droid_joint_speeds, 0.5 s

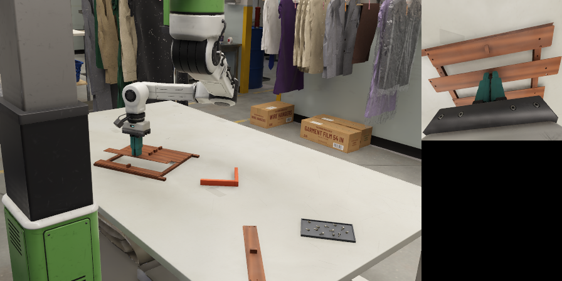R joints -29 63 -94 90 -117 87 -85, 408 455 55, 0 0 -100, -43 90 0, 7. Torso joints 447. Base. Camera -413 -954 644, 61 73 -32, 77 -64 3

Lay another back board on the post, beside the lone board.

[-0.01, -0.01, -0.02, 0.00, -0.02, -0.01, 0.02, 0.95, 0.000, 0.000, 0.000, 0.000]
